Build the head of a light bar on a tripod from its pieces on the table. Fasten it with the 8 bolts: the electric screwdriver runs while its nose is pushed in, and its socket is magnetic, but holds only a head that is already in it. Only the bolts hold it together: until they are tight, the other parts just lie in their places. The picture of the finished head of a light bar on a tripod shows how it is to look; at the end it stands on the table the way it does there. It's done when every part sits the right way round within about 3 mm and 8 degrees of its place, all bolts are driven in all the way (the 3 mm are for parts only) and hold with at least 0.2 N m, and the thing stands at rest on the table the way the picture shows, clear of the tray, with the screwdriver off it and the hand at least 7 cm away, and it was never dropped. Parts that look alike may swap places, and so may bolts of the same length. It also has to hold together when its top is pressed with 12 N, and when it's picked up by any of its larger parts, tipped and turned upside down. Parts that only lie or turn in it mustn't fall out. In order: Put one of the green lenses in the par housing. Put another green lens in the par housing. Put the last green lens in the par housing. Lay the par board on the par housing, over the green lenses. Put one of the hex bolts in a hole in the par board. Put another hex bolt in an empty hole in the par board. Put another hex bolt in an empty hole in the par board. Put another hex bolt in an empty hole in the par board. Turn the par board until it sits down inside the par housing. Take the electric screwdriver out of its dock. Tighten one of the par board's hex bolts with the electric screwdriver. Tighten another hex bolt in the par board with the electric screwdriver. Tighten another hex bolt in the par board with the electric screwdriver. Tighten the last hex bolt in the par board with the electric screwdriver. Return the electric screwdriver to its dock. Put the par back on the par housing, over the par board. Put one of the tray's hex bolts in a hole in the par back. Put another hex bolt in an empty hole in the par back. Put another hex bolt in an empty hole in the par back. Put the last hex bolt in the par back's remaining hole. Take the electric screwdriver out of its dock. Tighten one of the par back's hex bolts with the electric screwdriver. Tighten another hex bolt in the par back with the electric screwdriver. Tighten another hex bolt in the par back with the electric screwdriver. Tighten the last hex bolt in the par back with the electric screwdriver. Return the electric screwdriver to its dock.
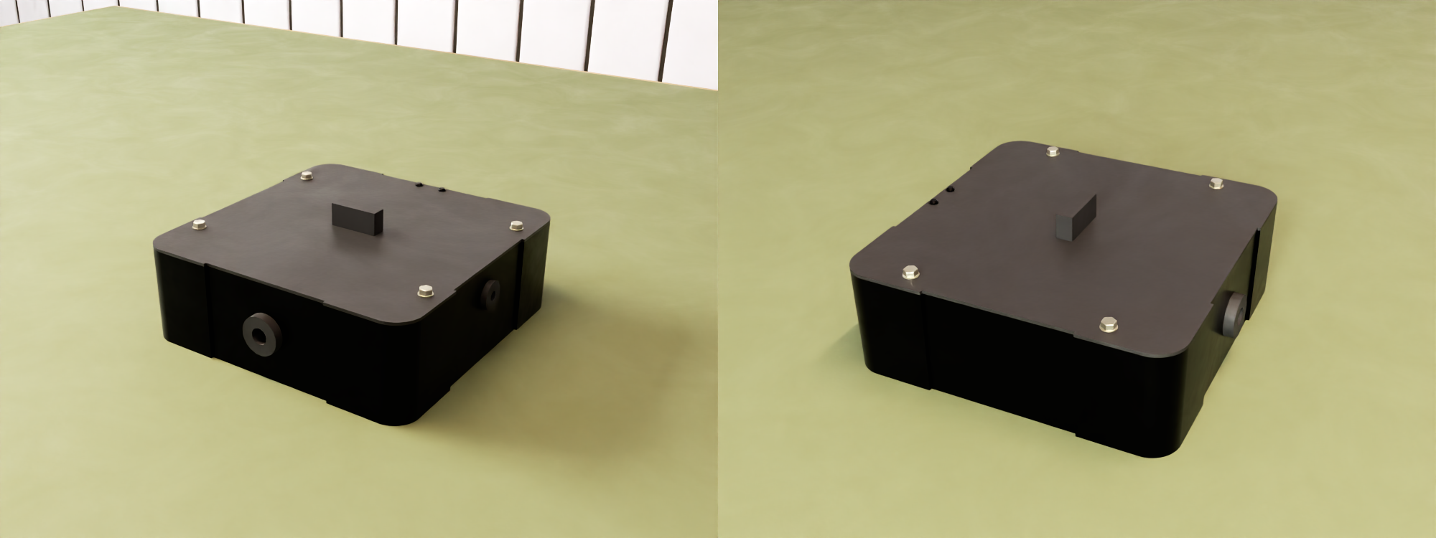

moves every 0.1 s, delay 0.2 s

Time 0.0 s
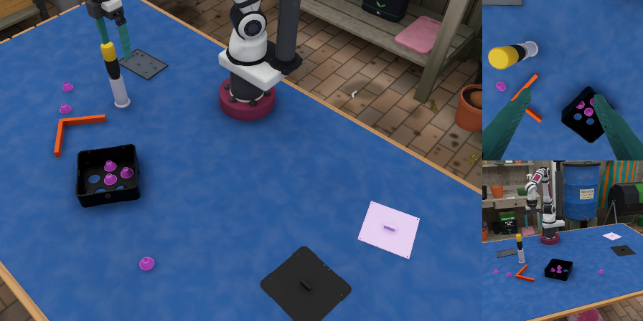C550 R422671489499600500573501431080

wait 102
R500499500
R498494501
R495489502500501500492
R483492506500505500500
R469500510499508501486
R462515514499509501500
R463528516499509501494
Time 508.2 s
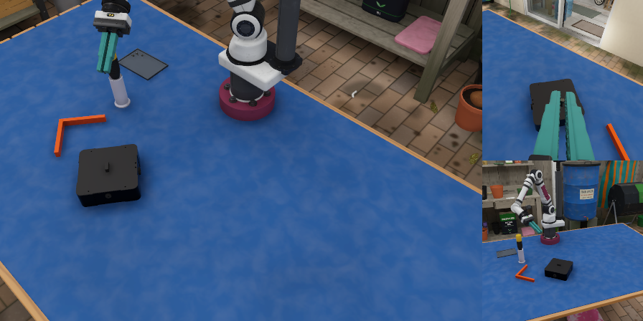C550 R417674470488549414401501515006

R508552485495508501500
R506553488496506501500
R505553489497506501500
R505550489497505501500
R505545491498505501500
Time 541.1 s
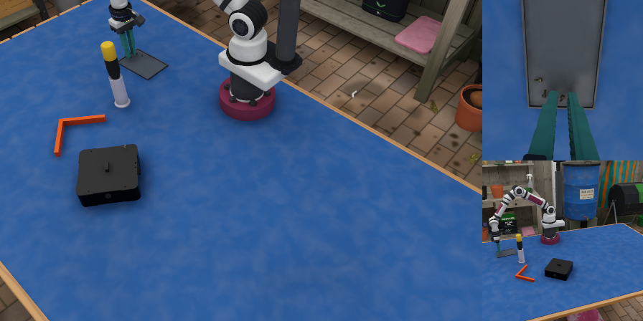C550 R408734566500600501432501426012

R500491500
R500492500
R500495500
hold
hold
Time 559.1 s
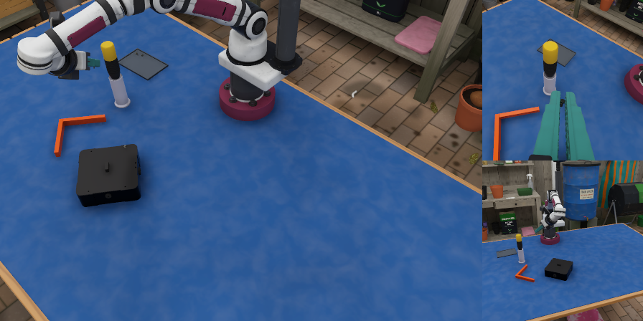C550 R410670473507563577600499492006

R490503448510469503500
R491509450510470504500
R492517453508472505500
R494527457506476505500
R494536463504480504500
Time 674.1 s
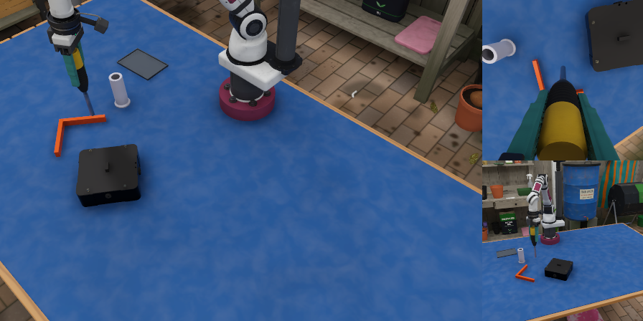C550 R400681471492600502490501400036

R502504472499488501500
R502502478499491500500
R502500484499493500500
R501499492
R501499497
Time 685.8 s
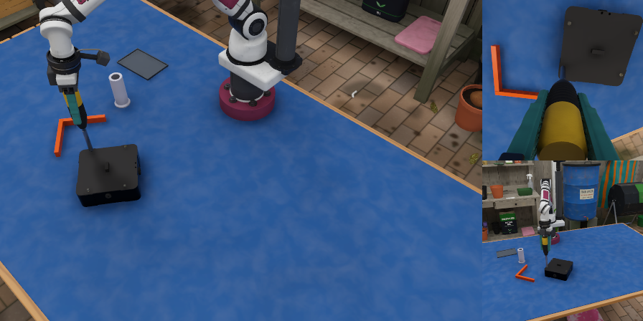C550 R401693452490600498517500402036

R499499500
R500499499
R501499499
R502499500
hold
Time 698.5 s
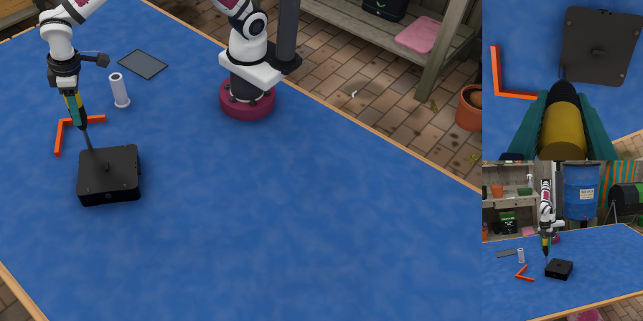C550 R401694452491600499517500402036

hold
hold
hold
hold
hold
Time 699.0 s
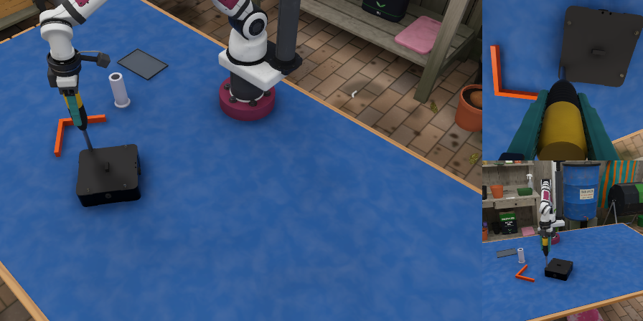C550 R401694452490600499517500402036

hold
hold
hold
hold
hold
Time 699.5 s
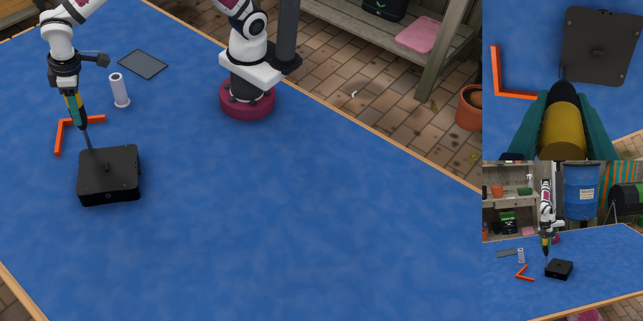C550 R401694452490600499517500402036

hold
hold
R501504499
hold
hold
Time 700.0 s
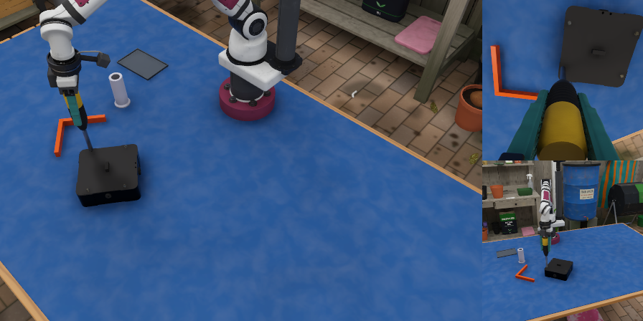C550 R401694452490600499517500402036

hold
hold
hold
hold
hold
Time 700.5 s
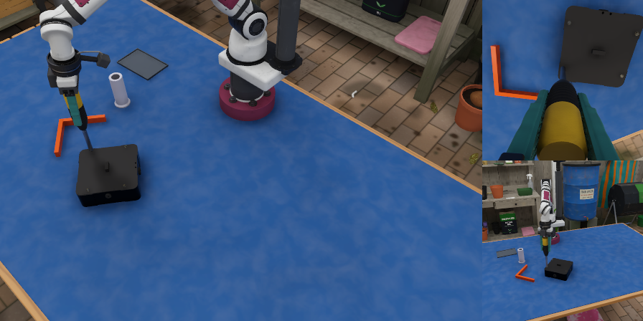C550 R401694452490600499517501402036

hold
R501505499
hold
hold
R500504500
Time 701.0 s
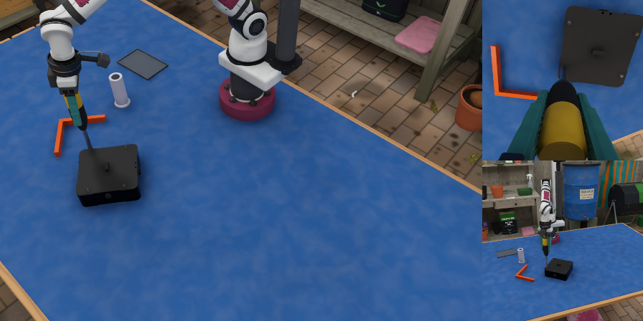C550 R401694452490600499517501402036

hold
hold
R501504499
hold
hold
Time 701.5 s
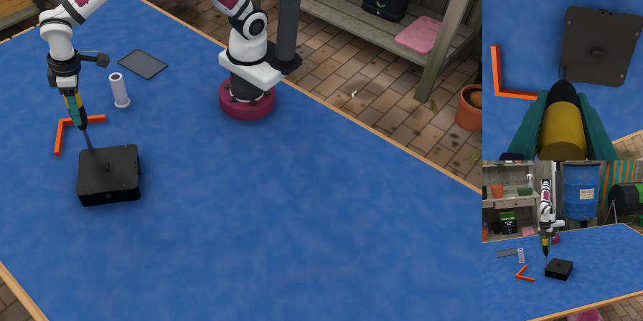C550 R401694452491600499517500402036

hold
hold
hold
hold
hold
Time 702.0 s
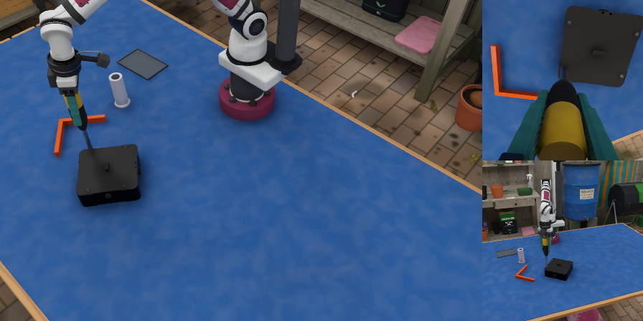C550 R401694452490600499517501402036

hold
hold
hold
hold
hold
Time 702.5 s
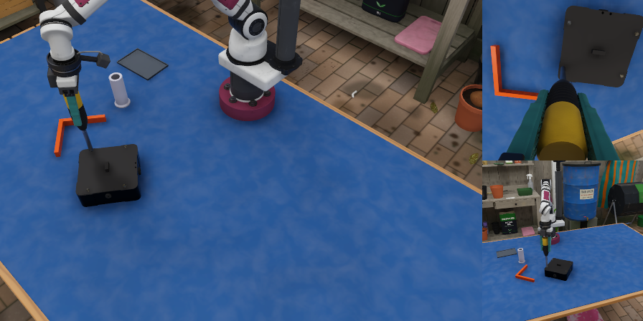C550 R401694452490600499517501402036

hold
hold
hold
hold
hold
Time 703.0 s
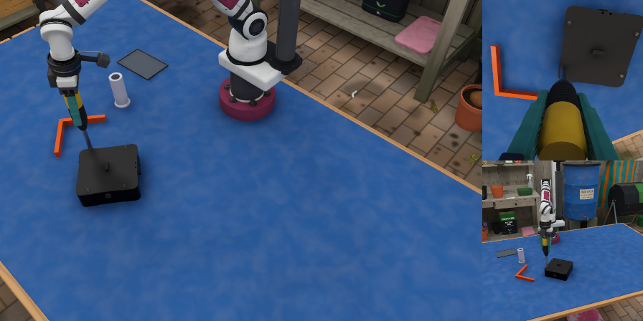C550 R401694452490600499517501402036

hold
hold
hold
hold
hold
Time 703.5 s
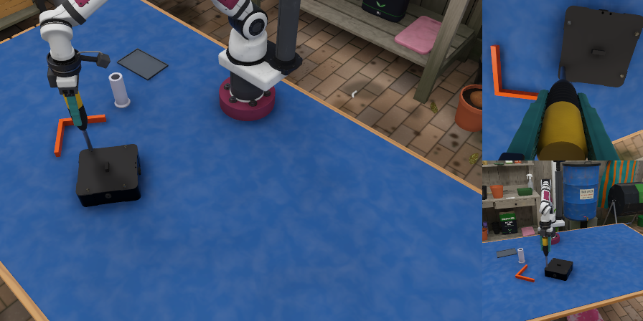C550 R401694452490600499517501402036

hold
hold
hold
hold
hold
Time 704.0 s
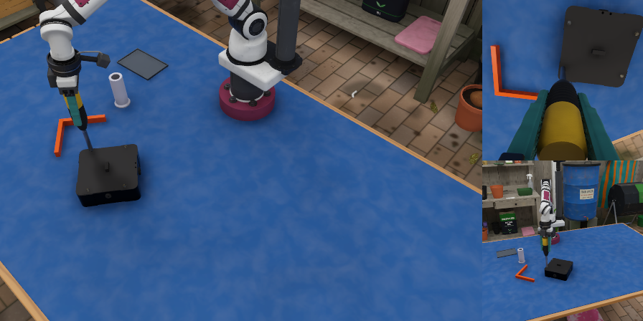C550 R401694452490600499517501402036

hold
R501502500
R501501500
R501499499500497499500
R500498499500494499500
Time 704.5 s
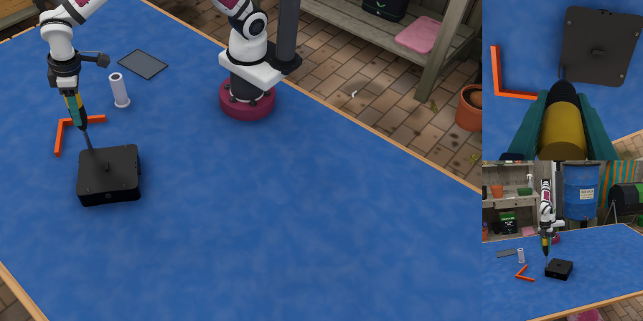C550 R401694452490600498517500402036

R500497499
R500497499
hold
R502497499499500499500
R503497501
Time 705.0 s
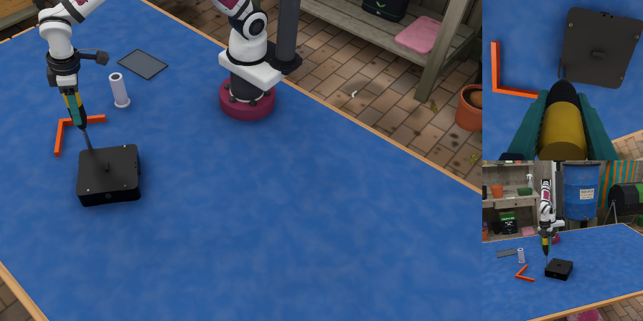C550 R401693452491600498522500403036

R502498502
hold
R499499501
R499499500
R499499498
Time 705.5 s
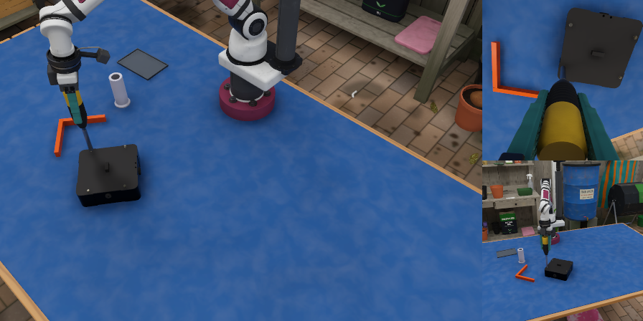C550 R401692452491600497522500403036

R501499498
R502498498
R502498499
R501498500
hold
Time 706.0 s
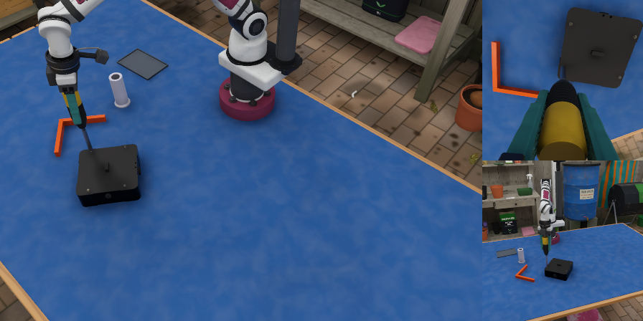C550 R401692452491600498522500403036

hold
hold
hold
hold
hold
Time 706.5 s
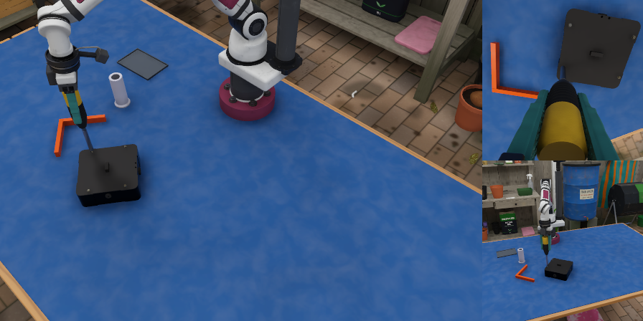C550 R401692452492600497522499403036

hold
hold
hold
hold
hold
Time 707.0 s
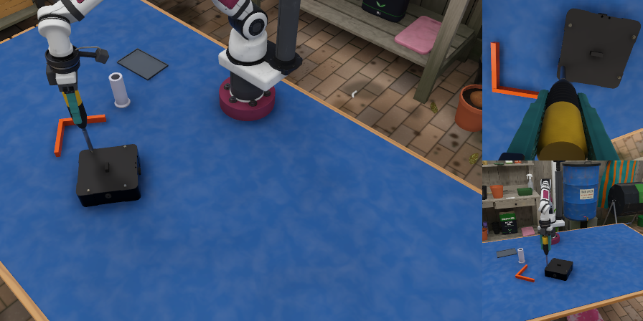C550 R401692452492600497522499403036

hold
hold
hold
hold
hold
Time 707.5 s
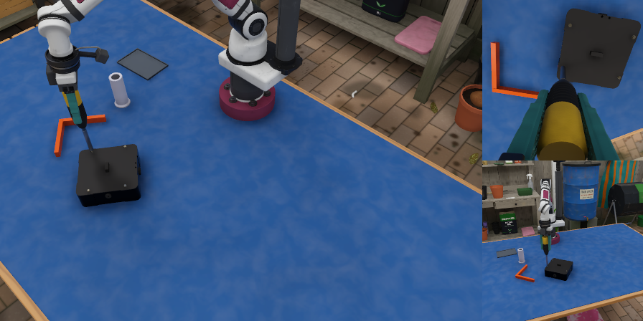C550 R401692452492600497522499403036

hold
R500498500
R500492500
R500484500
R499481500500502500500
R498482501500505500500
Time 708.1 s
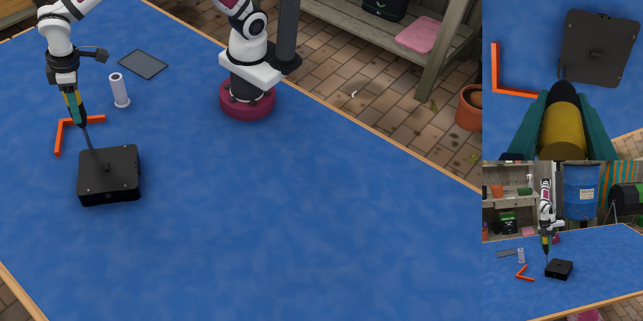C550 R401692452492600497522499403036

R498489502
R499494501500502500500
hold
hold
hold
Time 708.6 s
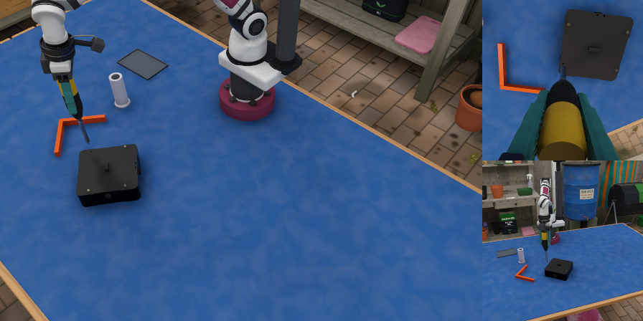C550 R400685452492600498518499402036

hold
hold
hold
hold
hold
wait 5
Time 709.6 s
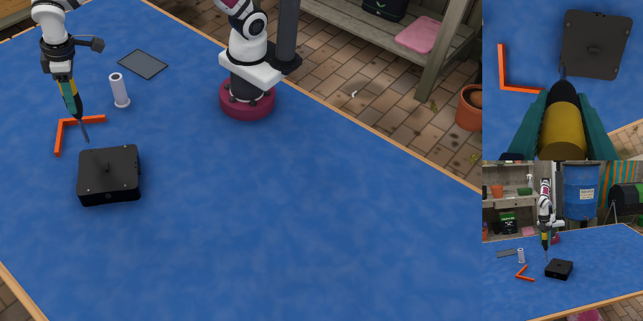C550 R401684452492600498518499402036

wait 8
R500503500
R500508499
R500511498
R500510499
R500507500
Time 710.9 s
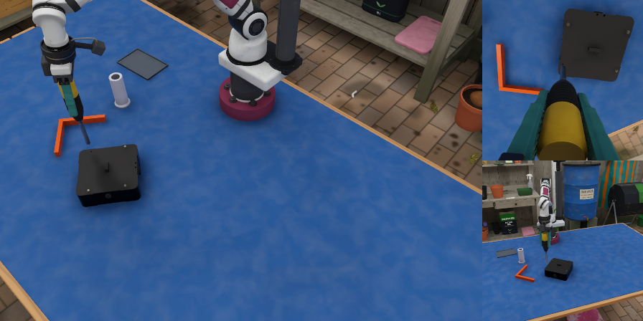C550 R401687452492600498518499402036

hold
hold
hold
hold
hold
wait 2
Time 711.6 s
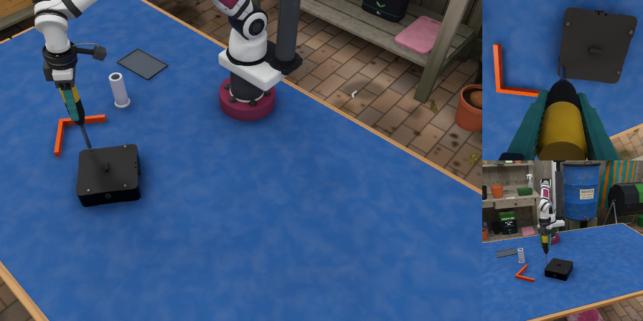C550 R400690452492600498518499402036

hold
hold
hold
hold
hold
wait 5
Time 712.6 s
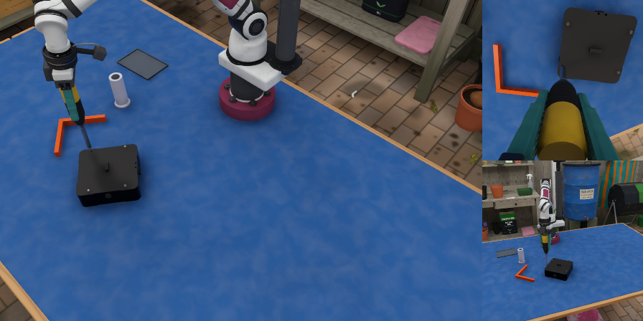C550 R400690452492600498518499402036

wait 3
R500501500
R499504500
R499505500
R500505500
R500505500
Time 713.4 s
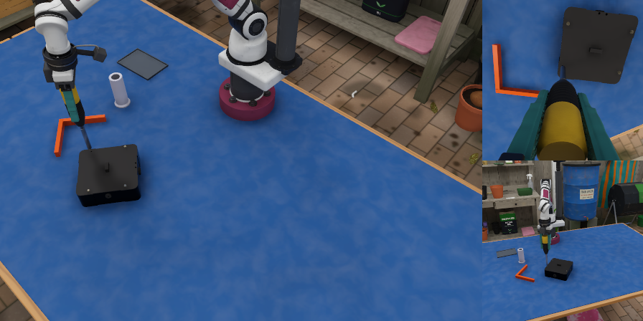C550 R400691452492600498518499402036

R500505499
R500504500
R500505500500500500500
hold
hold
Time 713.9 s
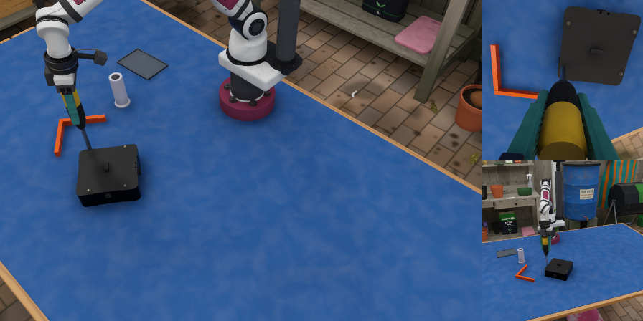C550 R400693452492600498518500402036

hold
hold
R501502500
R501503500
R501503500
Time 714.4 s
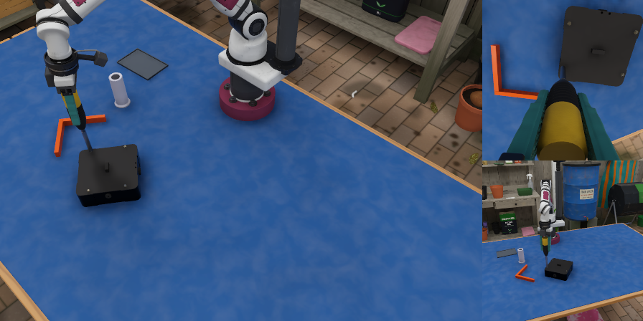C550 R400693452492600499518500402036

R501503501
R501503501
hold
R500504500
hold
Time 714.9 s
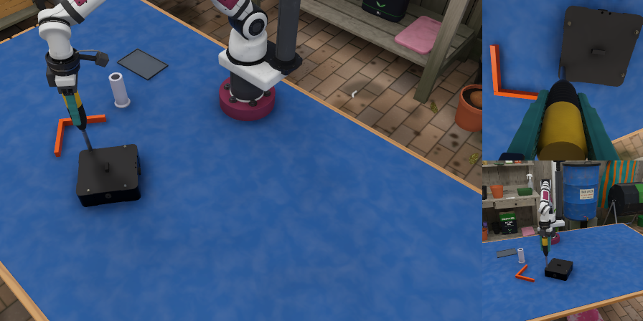C550 R400694452491600498518500402036

hold
hold
R501504500
hold
R501504500
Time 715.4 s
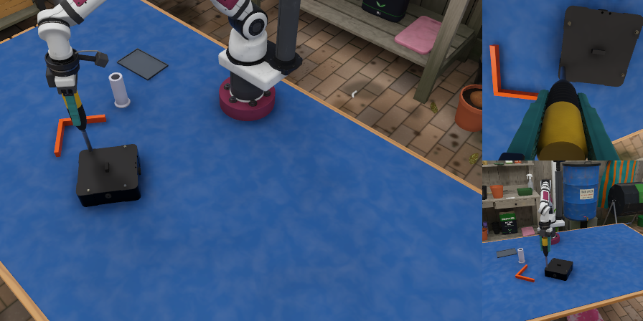C550 R400694452492600498518500402036

hold
hold
R500504500
hold
hold
